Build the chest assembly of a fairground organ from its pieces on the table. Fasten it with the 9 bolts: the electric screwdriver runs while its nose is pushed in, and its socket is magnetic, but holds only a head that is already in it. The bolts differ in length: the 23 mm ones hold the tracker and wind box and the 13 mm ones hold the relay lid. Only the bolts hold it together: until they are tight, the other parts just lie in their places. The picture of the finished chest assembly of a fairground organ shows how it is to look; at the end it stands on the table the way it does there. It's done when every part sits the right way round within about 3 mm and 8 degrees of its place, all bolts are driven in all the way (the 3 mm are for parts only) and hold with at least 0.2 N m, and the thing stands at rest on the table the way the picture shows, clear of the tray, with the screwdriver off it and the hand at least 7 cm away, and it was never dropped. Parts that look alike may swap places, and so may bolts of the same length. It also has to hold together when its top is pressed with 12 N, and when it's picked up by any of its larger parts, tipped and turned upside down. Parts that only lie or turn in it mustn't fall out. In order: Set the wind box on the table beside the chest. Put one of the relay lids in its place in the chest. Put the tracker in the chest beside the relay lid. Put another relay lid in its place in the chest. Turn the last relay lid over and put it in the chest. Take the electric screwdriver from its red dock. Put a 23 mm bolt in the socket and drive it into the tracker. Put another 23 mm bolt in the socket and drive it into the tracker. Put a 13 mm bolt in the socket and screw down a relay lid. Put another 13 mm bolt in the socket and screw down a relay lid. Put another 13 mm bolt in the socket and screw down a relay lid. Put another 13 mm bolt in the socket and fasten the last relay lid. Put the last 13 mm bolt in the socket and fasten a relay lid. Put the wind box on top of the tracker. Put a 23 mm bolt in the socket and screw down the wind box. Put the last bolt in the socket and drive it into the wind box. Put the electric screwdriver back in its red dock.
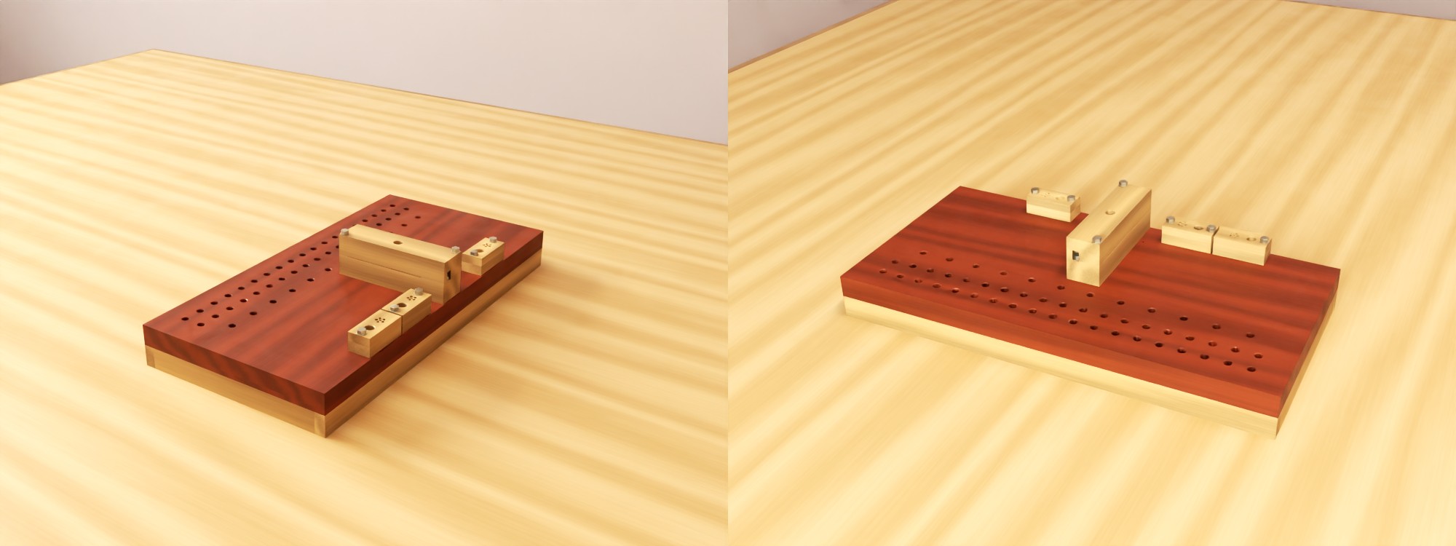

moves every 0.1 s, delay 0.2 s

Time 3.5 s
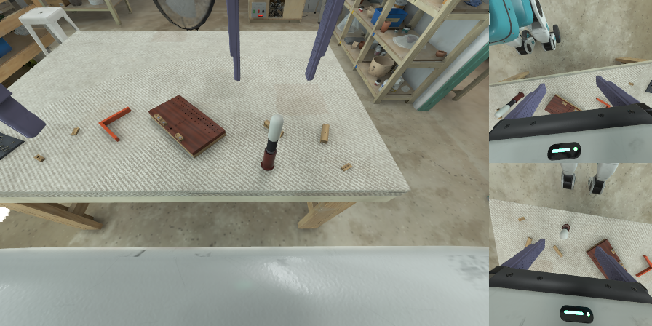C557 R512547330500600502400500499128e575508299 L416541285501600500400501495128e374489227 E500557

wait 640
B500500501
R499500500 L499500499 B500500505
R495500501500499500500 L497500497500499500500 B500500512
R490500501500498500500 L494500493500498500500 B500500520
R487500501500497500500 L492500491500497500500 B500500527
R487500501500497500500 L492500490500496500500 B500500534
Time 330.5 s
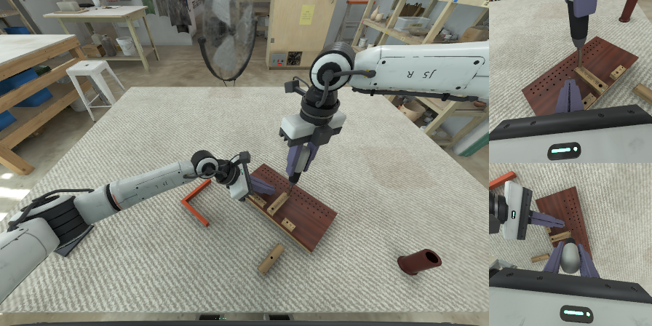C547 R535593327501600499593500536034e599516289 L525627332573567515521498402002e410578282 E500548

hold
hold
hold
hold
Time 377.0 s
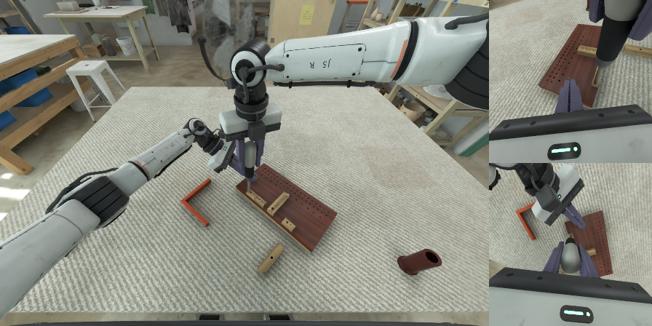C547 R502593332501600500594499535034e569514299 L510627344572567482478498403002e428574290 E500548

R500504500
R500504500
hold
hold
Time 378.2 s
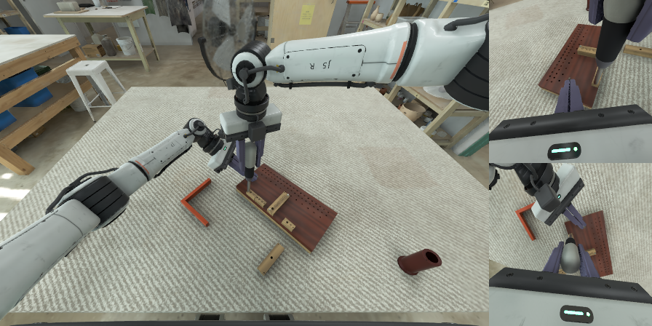C547 R502593332501600499594500535034e569514299 L510627344572567482478498403002e428574290 E500548

hold
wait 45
R500503500499499500500
R500502500499498500500
R500500499500498500500
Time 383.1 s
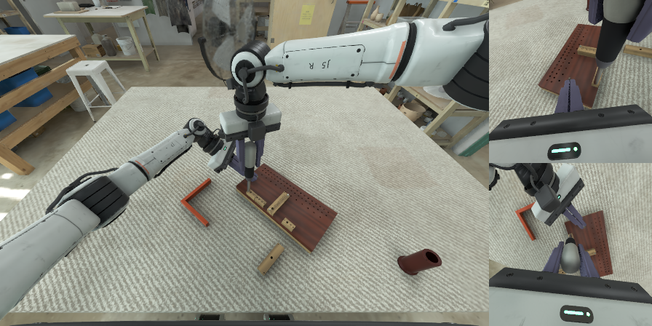C547 R502593332501600499594500535034e569514299 L510627344572567482478498403002e428574290 E500548

R500498499500498500500
R500494500 L499500500
R500488500499499501500 L499497500
R500483500 L500491500
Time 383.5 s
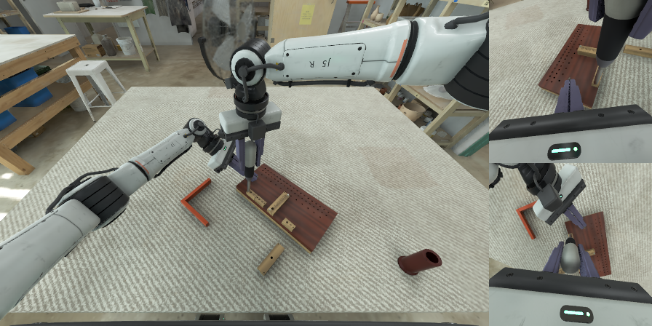C547 R502593332501600499593499538034e569514299 L510627344572567482478498403002e428574290 E500548

R501482499 L500485499
R501483496500500503500 L497484497500499500500
R502484492500500507500 L494485493500498500500
R504485486499500513500 L489487487500496500500
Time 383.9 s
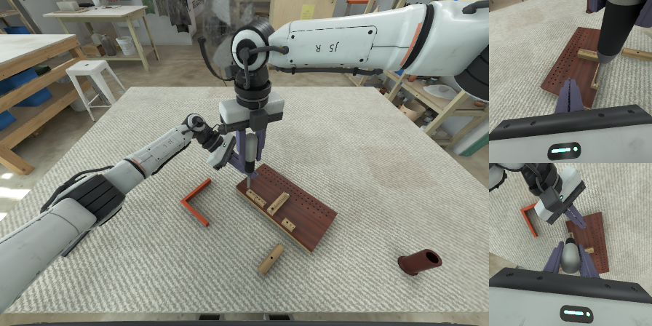C548 R502586331500600498592501538034e570511298 L510623343572567483478498402002e426573290 E500548

R507487479498501519500 L483490479499495501500
R509487474497501524500 L478491473499493501500
R511486471497501527500 L476491469500493501500
R509488472497501525500e559524468 L474491467500493501500
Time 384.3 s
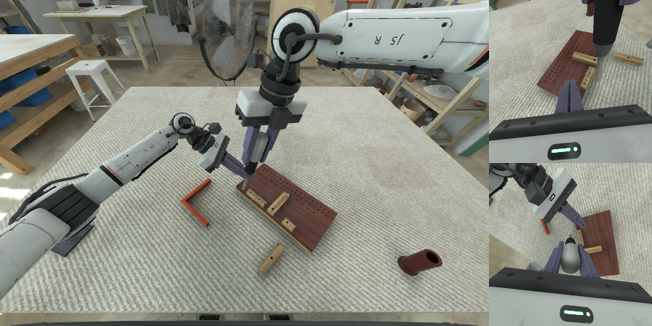C548 R504580324476597497590523538034e586512294 L504617336572569488485498401002e414575285 E500548

R505492475497501522500 L474493468499492501500
R499498481497501517500 L474493468499492500500
R496503488498500512500 L475492467500493500500
R494505493499500506500 L477492469500493500500
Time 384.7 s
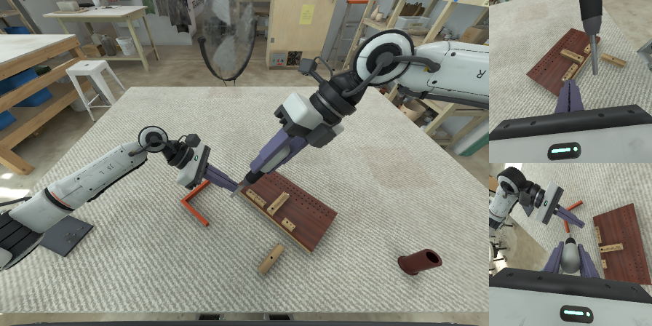C548 R508576313443582495576555534034e611522281 L493614323571570498498498400002e394576272 E500548

R495505497500500502500 L479493474499494500500
R497504499 L484495481499496500500
L490497488499497500500
R500500500 L496499494
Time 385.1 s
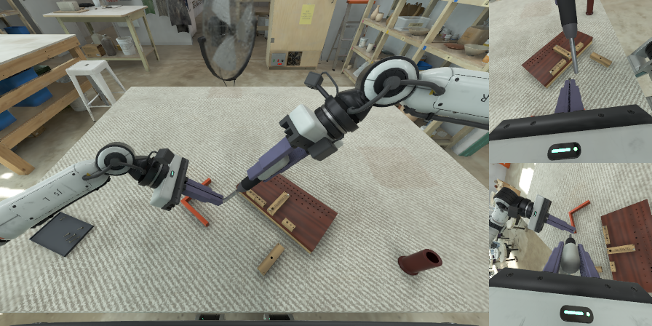C547 R505578310437577494572561534034e615527278 L483610310571570505509498400002e380572258 E500548

hold
hold
L500500500
R500499500500500501500
hold
